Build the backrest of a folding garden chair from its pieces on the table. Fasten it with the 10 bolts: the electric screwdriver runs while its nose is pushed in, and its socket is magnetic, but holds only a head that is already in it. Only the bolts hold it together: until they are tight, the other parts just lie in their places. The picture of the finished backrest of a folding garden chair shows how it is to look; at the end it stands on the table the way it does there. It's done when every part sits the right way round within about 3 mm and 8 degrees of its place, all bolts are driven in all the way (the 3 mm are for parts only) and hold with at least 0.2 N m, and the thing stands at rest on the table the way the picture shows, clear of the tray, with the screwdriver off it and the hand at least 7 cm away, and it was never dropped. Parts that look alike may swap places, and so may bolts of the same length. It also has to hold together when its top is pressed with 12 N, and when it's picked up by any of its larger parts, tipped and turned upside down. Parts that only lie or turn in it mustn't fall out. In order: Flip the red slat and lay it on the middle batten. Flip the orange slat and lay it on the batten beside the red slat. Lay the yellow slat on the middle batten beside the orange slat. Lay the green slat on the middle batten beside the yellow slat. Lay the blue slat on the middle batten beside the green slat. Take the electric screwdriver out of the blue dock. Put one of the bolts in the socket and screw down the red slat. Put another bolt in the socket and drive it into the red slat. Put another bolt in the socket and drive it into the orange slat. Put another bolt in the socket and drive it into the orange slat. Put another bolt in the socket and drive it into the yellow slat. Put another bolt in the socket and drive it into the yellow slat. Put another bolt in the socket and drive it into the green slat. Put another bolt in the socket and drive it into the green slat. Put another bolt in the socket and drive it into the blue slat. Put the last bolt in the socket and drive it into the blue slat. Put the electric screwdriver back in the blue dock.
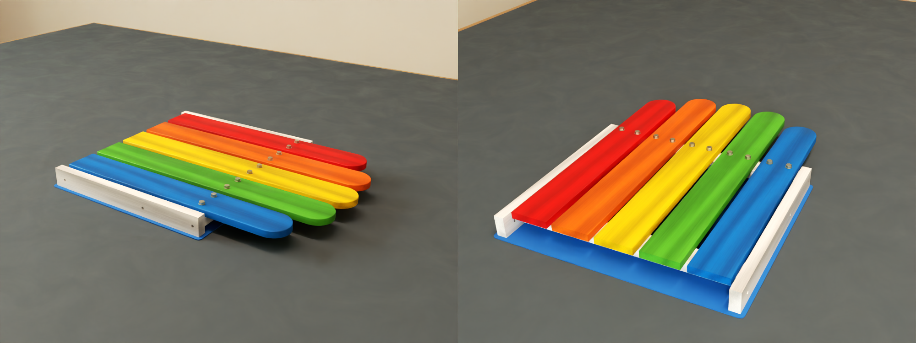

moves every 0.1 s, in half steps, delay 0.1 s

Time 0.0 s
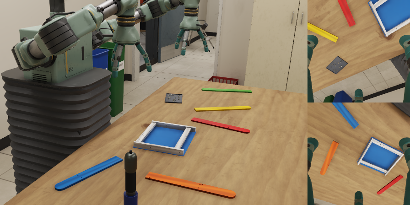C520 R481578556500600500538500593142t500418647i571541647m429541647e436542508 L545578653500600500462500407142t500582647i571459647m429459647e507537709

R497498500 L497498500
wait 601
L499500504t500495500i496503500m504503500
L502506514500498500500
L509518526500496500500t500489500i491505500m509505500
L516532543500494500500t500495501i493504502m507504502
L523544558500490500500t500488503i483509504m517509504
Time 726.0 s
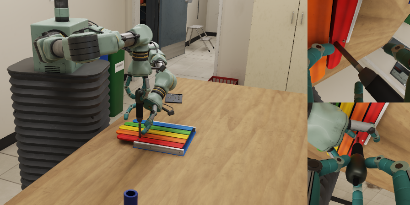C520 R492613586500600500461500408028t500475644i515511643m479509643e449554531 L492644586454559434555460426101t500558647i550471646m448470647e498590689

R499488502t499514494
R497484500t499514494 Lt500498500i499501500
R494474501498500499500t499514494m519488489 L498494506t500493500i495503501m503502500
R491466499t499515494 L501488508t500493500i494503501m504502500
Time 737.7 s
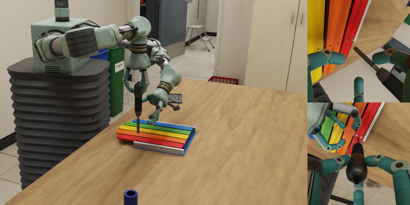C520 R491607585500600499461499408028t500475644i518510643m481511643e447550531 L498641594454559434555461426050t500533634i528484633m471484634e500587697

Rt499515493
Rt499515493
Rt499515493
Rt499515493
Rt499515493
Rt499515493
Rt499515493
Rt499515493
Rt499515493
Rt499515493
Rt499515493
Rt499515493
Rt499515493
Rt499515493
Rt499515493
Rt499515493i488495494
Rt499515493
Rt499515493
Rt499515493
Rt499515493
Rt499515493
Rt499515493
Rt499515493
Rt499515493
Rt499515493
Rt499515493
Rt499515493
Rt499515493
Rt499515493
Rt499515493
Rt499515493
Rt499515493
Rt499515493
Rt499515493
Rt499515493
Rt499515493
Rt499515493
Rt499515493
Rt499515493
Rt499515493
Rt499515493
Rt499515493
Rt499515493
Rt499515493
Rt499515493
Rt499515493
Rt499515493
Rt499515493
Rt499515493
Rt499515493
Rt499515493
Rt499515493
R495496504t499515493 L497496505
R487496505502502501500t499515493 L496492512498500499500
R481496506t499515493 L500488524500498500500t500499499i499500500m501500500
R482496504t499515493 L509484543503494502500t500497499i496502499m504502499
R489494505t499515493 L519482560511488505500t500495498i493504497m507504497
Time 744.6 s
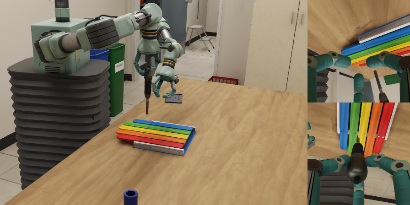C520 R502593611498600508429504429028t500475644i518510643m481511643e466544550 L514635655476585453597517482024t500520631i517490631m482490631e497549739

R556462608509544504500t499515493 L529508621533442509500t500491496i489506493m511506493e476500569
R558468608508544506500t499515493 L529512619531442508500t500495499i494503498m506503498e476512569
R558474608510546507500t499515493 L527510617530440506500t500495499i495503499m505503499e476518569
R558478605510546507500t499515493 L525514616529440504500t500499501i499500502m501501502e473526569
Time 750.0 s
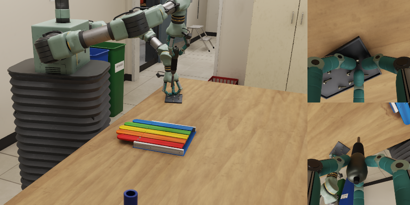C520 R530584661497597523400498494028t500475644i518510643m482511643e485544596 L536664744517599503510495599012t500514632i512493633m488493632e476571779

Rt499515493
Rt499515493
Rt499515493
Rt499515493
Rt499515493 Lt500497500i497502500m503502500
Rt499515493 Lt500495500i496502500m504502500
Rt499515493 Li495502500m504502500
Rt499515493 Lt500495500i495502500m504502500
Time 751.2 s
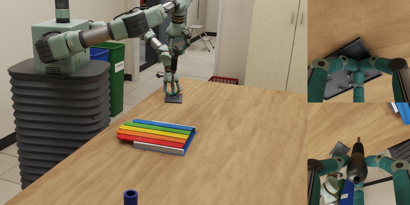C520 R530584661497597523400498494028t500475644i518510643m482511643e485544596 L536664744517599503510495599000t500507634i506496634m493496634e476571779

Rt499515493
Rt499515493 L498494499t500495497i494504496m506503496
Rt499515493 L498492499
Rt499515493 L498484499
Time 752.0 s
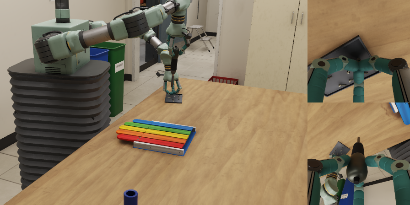C520 R530584661497597523400498494028t500475644i518510643m482511643e485544596 L536661744517599503510495599000t500508633i506496633m493496633e475569780

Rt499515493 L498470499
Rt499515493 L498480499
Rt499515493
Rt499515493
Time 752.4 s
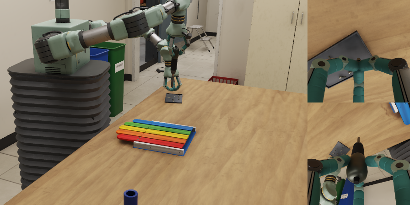C520 R530584661497597523400498494028t500475644i518510643m482511643e485544596 L536656744517599503510495599000t500508633i506496633m493496633e474567780

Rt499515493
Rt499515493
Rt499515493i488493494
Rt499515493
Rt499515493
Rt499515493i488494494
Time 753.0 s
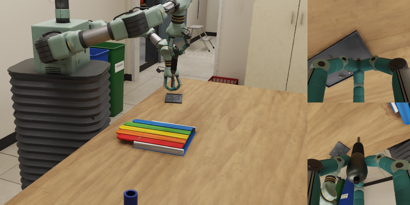C520 R530584661497597523400498494028t500475644i518510643m482511643e485544596 L536656744517599503510495599000t500508633i506496633m493496633e474567780

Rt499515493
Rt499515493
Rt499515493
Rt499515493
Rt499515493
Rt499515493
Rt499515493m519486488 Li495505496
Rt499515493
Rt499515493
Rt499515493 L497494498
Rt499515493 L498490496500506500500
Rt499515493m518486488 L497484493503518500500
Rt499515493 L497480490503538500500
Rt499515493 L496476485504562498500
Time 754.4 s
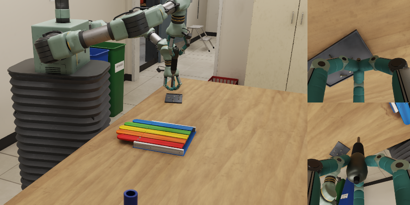C520 R530584661497597523400498494028t500475644i518510643m482511643e485544596 L536655743517599503516494599000t500508633i506496633m493496633e474566780

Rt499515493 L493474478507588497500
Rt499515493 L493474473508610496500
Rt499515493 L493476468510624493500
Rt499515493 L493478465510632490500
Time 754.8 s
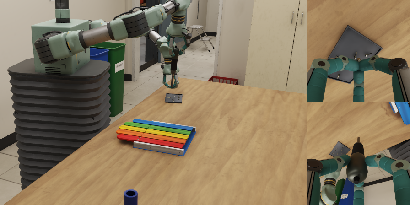C520 R530584661497597523400498494028t500475644i518510643m482511643e485544596 L535651739518598496566490575000t500508633i506496633m493496633e473564781

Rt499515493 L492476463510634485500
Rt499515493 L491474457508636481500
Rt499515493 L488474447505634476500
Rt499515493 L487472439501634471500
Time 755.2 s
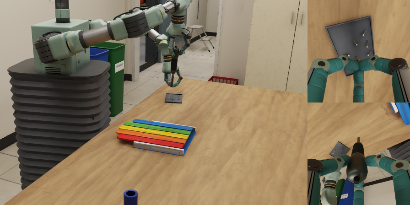C520 R530584661497597523400498494028t500475644i518510643m482511643e485544596 L534647732520597486598480502000t500508633i506496633m493496633e471563782

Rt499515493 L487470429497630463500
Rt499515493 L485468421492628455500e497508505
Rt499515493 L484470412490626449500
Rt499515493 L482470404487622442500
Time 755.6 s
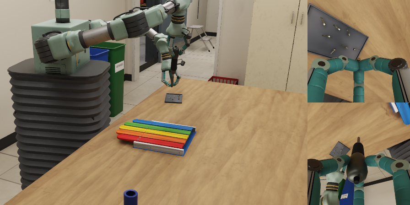C520 R530584661497597523400498494028t500475644i518510643m482511643e486543596 L532643719522591466563460434000t500508633i506496633m493496633e470564784

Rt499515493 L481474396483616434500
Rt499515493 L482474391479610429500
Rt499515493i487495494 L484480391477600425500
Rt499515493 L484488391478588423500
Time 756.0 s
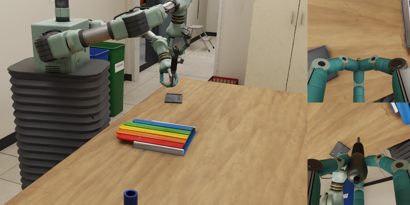C520 R530584661497597523400498494028t500475644i518510643m482511643e486543596 L530638700523577440487442420000t500508633i506496633m493496633e471571784

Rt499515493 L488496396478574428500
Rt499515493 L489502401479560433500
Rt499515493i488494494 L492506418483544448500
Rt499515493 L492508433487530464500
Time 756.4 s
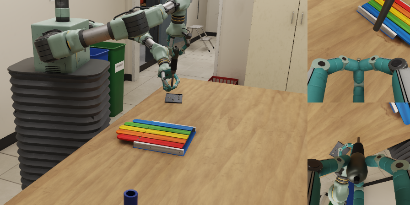C520 R530584661497597523400498494028t500475644i518510643m482511643e486543596 L528637681521558421431451446000t500508633i506496633m493496633e474583780

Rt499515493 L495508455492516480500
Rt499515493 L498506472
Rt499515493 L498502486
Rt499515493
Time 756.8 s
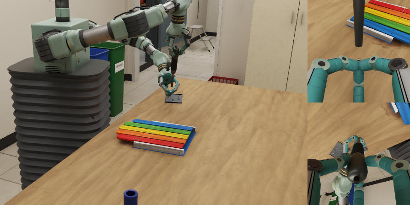C520 R530584661497597523400498494028t500475644i518510643m482511643e486543596 L528639674520552417421458455000t500508633i506496633m493496633e476588777

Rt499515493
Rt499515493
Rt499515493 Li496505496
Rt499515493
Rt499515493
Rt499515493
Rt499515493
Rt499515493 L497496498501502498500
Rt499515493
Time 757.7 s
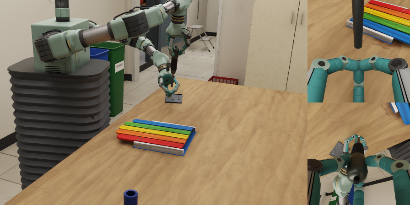C520 R530584661497597523400498494028t500475644i518510643m482511643e486543596 L528639673520552417421458455000t500508633i506496633m493496633e476588777

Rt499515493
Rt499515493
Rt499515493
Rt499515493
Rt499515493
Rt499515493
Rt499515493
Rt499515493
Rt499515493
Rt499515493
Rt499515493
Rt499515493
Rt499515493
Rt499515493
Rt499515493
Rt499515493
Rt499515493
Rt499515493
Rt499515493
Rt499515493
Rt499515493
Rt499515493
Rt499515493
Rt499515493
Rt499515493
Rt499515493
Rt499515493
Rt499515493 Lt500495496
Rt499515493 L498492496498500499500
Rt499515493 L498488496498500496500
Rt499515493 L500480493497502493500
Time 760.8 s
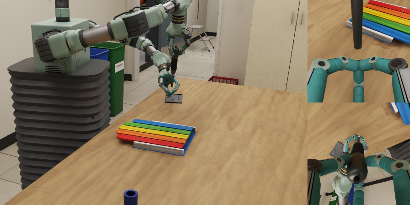C520 R530584661497597523400498494028t500475644i518510643m482511643e486543596 L528638673520551416420459456000t500508633i506496633m493496633e476588777

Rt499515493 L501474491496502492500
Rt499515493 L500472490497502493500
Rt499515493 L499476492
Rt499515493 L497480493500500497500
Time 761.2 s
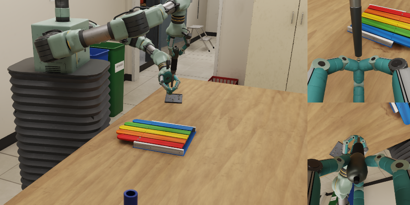C520 R530584661497597523400498494028t500475644i518510643m482511643e486543596 L529635672521549415418461458000t500508633i506496633m493496633e476587777

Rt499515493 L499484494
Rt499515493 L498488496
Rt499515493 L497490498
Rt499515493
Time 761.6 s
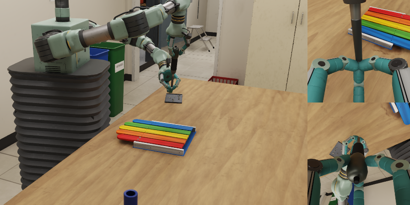C520 R530584661497597523400498494028t500475644i518510643m482511643e486543596 L529633672521549415418461458000t500508633i506496633m493496633e476586777

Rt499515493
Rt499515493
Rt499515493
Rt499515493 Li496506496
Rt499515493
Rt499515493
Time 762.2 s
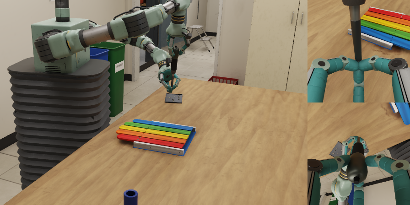C520 R530584661497597523400498494028t500475644i518510643m482511643e486543596 L529633672521549415418461458000t500507633i506496633m493496633e476586777

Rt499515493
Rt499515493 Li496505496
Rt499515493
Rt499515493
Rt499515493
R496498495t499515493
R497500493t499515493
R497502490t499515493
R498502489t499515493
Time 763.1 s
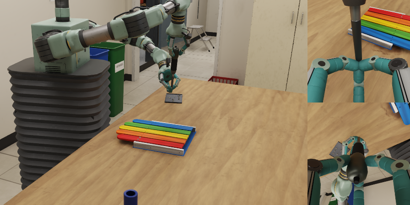C520 R530584660497597523400498494028t500475644i518510643m482511643e486544595 L529633672521549415418461458000t500507633i506496633m493496633e476586777

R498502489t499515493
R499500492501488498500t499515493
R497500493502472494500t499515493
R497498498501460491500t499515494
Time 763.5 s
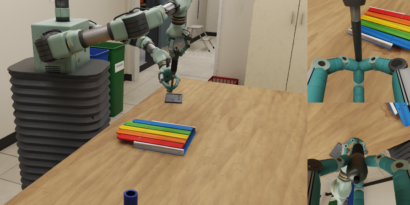C520 R530585659497597523400499491028t500475644i518510643m482511643e486544594 L529633672521549415418461458000t500507633i506496633m493496633e476586777

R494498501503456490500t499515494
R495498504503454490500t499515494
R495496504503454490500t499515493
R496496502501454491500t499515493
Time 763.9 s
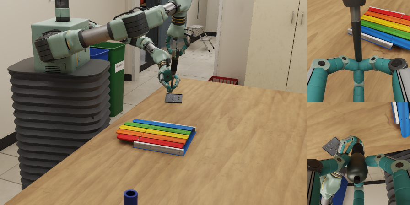C520 R530585659496597524407505464028t500475644i518510643m482511643e485543594 L528633672521549415418461458000t500507633i506496633m493496633e476586777

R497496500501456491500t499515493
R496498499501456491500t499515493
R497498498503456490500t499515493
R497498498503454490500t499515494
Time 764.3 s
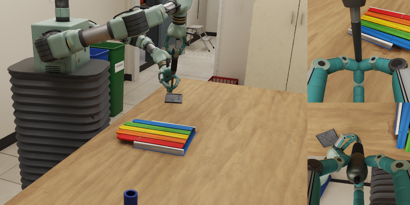C520 R530585660495597523421510440028t500475644i518510643m482511643e485543595 L529633672521549415418461458000t500507633i506496633m493496633e476586777

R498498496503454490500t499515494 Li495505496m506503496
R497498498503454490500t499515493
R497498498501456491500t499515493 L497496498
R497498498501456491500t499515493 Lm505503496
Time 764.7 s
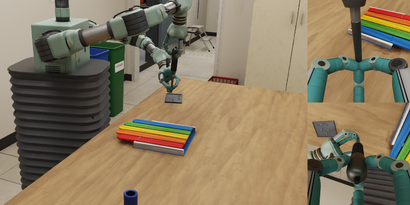C520 R530585660495597524442516420028t500475644i518510643m482511643e485542595 L529633672521549415418461458000t500508633i506496633m493496633e476586777

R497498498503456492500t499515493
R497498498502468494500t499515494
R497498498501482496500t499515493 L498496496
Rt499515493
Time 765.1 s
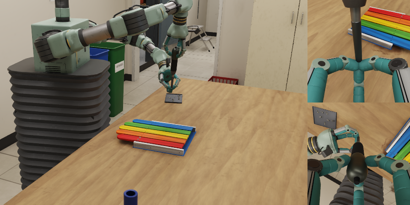C520 R530585659494597523462519410028t500476644i518510643m482511643e485542596 L529633672521549415418461458000t500508633i506496633m493496633e476586777

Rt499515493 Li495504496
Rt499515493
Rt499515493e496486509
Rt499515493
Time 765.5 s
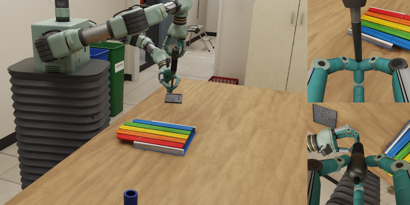C520 R530585659494597523464519409028t500476644i518510643m482511643e485541596 L529633671521549415418461458000t500507633i506496633m493496633e476586777

Rt499515493
Rt499515493
Rt499515493
Rt499515493 L497496498497500498500
Rt499515493 L497496498492500497500
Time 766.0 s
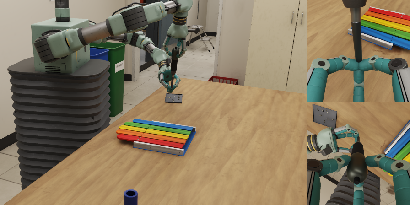C520 R530585659494597523464519409028t500476644i518510643m482511643e484539596 L529633671521549415418461458000t500507633i506496633m493496633e476587777

Rt499515493 L497498498488500496500t500495497i496504496m505503497
Rt499515493 L497498498483500496500t500496497i496504497m504502497
Rt499515493 L497498498481500496500m504502498
Rt499515493 L498498499481500496500t500496498i497503498m503502498
